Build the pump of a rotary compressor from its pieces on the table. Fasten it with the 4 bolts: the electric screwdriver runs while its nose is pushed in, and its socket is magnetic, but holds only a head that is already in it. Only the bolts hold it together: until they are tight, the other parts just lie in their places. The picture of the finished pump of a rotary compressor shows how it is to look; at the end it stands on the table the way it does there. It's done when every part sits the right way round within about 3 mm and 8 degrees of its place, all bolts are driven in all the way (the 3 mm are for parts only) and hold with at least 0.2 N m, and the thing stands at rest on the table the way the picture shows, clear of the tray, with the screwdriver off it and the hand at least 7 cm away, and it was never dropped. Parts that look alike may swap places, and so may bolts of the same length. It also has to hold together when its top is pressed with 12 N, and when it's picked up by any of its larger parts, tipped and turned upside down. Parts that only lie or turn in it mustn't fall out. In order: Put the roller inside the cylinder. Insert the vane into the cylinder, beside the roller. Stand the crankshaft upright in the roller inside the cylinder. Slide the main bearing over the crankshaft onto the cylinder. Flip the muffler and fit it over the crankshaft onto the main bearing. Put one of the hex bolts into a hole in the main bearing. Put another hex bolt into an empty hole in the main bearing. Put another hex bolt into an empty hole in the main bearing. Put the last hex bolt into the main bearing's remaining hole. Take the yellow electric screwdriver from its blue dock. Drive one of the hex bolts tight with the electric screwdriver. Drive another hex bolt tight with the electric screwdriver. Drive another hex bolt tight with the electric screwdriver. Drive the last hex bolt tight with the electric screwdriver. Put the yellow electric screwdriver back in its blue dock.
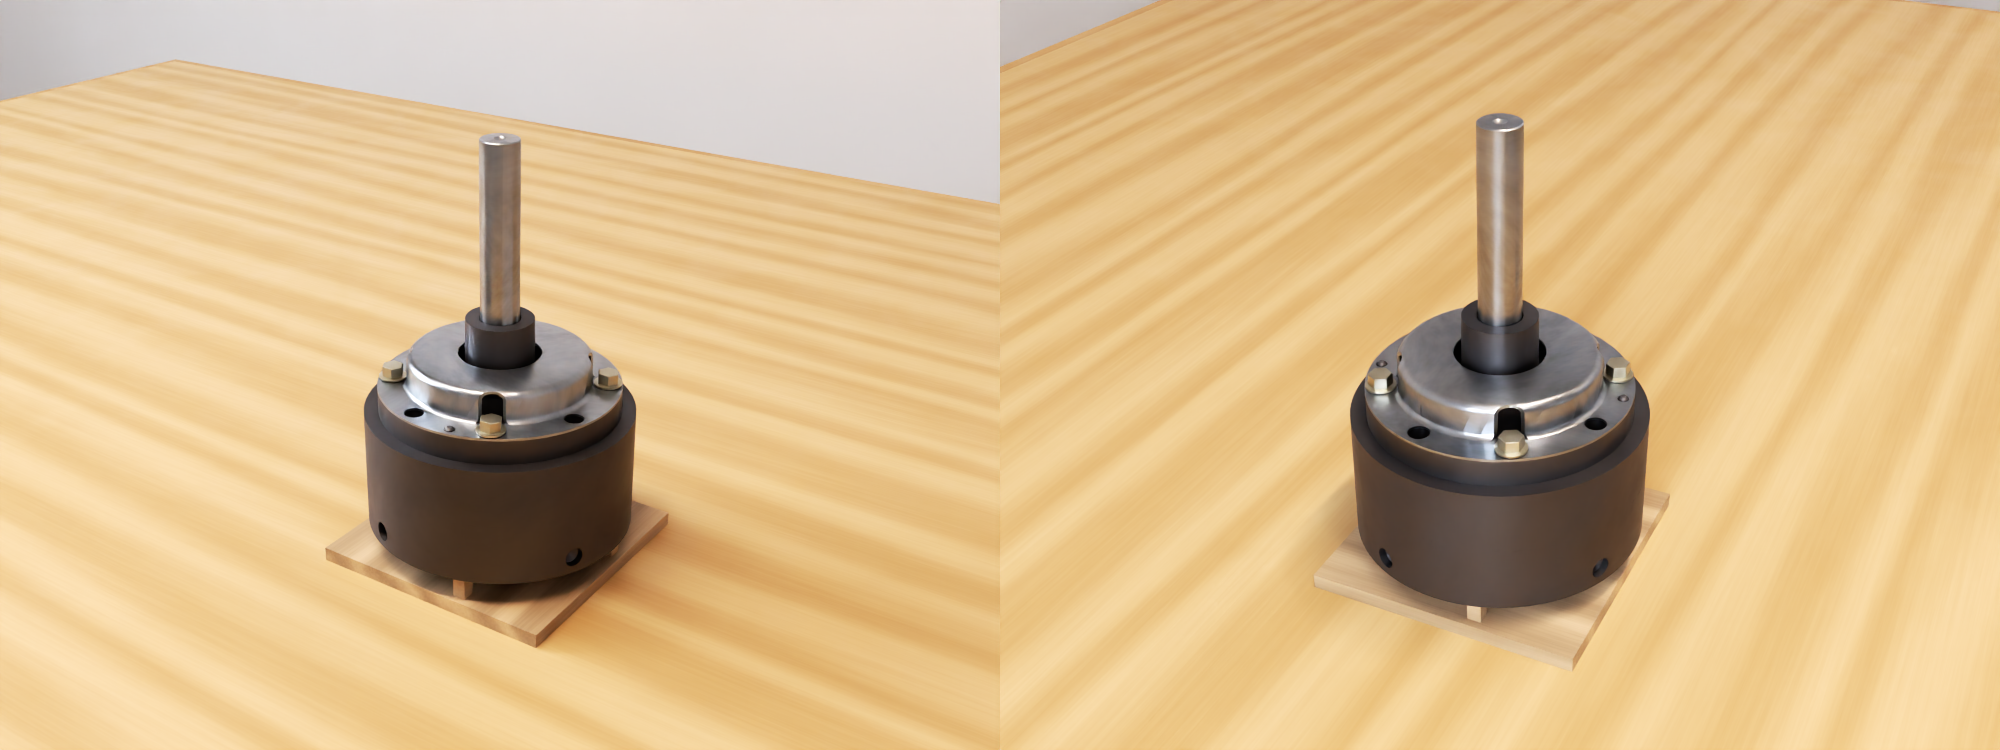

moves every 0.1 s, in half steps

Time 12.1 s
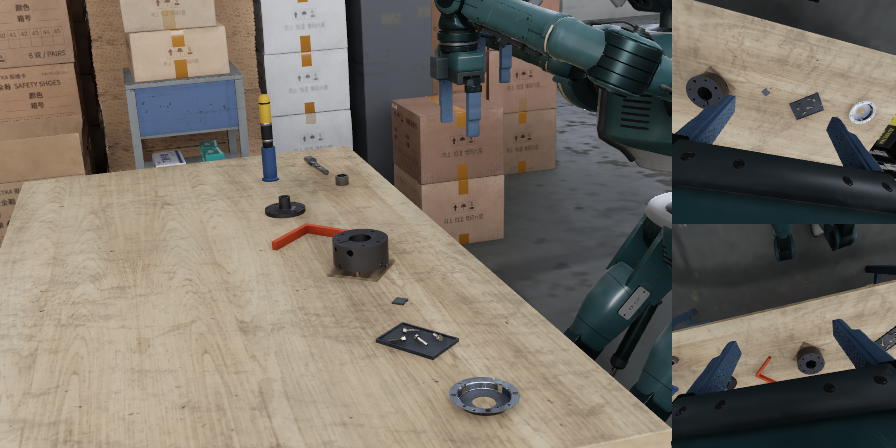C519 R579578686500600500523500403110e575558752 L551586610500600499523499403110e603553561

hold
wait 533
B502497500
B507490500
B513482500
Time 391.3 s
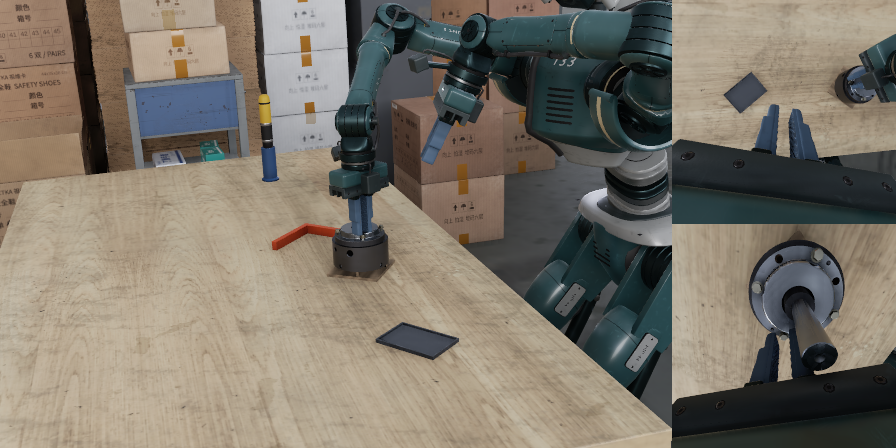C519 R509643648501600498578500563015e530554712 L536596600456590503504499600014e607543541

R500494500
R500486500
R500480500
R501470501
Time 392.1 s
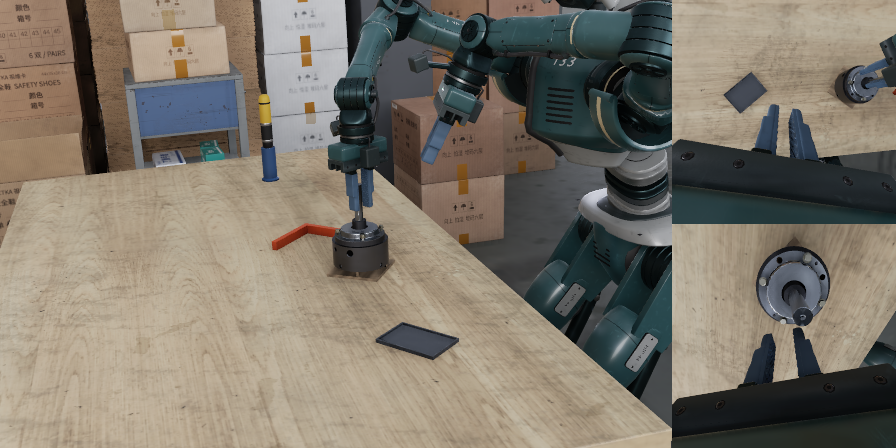C519 R509628648501600498578500563027e533547715 L536596600456590503504499600014e607543541

R500404497
R500404497500500500513
R500412500
R500430503
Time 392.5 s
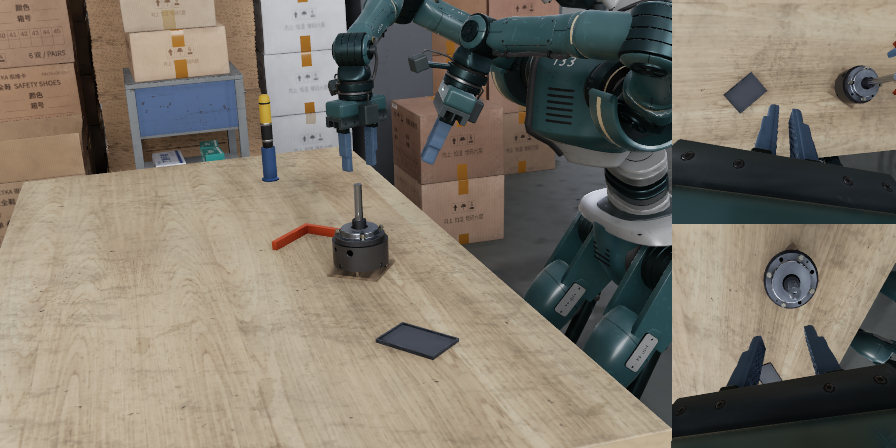C519 R509608648501600498578501563048e537539717 L536596600456590503504499600014e607543541

R500454500
R499474499
hold
hold
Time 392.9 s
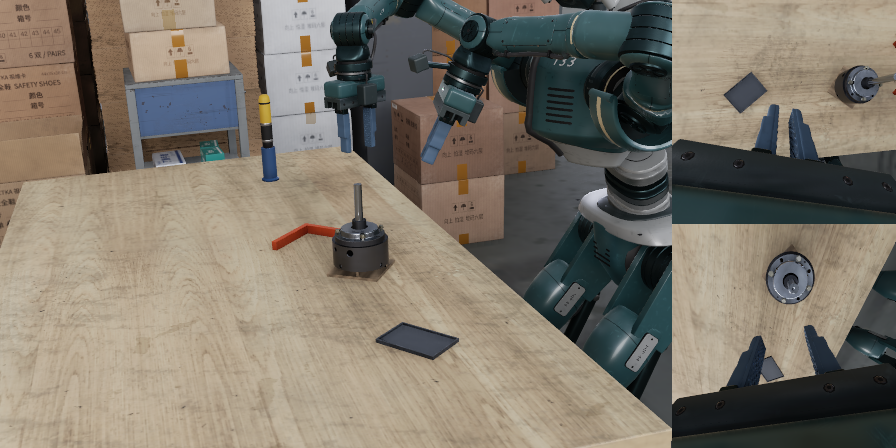C519 R509601648501600498578500563048e538537717 L536596600456590503504499600014e607543541

hold
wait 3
B501497500
B501492500
B502486500
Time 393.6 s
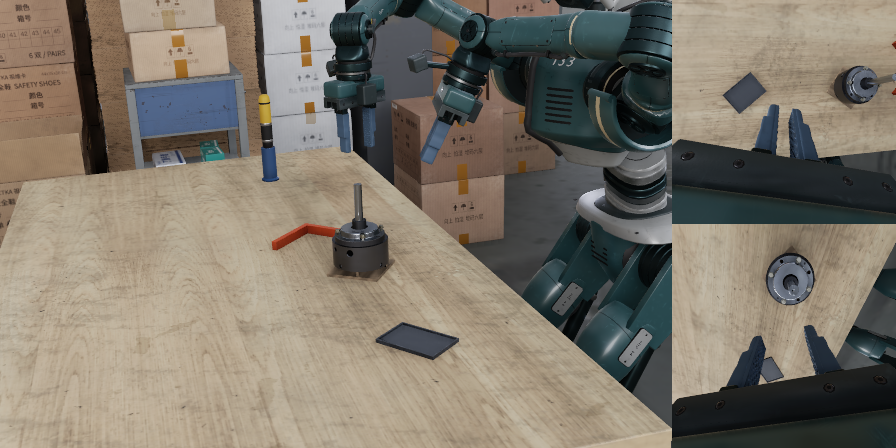C519 R509602649501600498578500563048e537537718 L535596601456590503504498600014e607543542

B503482500
B504478501
B505474501
B505471500
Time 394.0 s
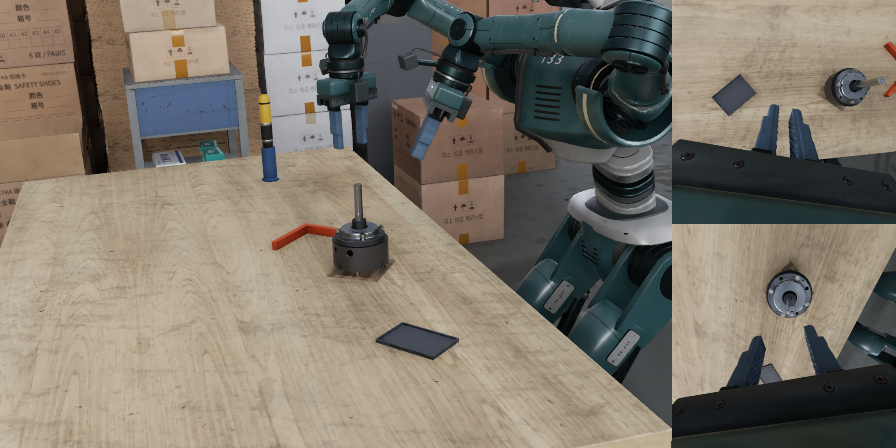C519 R505602657501600498578500563048e534537726 L532596609456590503504498600014e603543551

B506468500
B506466501
B507464501
B507463500
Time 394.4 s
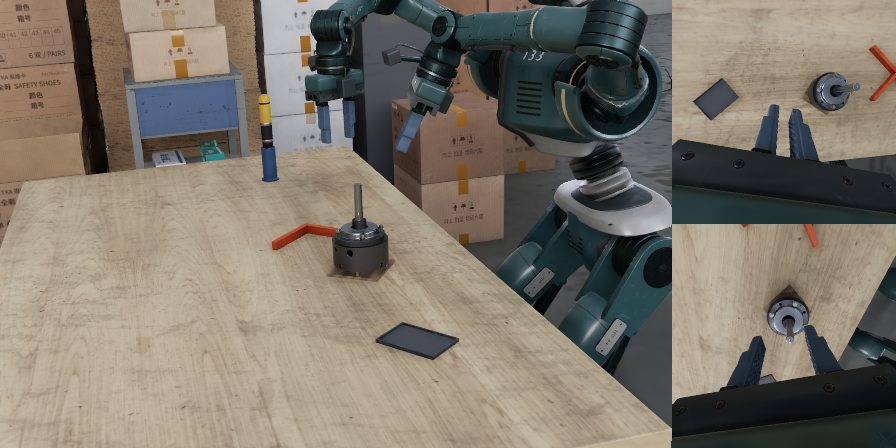C519 R499602670501600498578500563048e528537740 L526596623456590503503499600014e597543564

B507462500
B506462501
B506463501
B506465501
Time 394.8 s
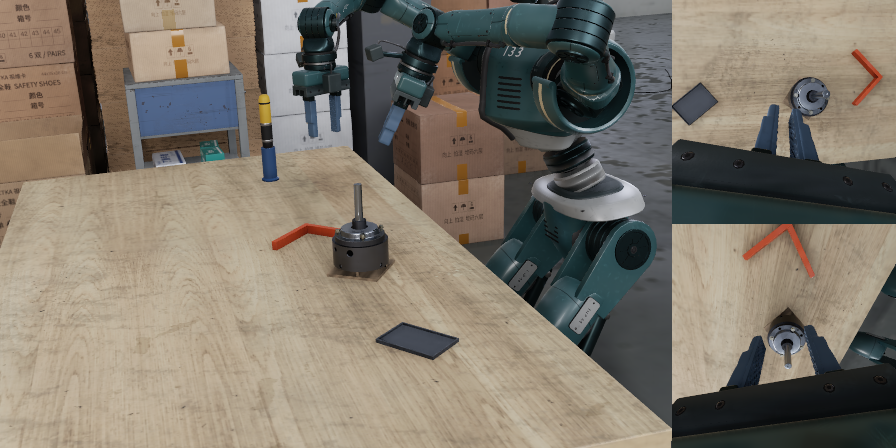C519 R492602685501600498578500563048e521537755 L519596638456590503503499600014e591543579

R500500500 B506467500
B506469500
B505472500
B504476501
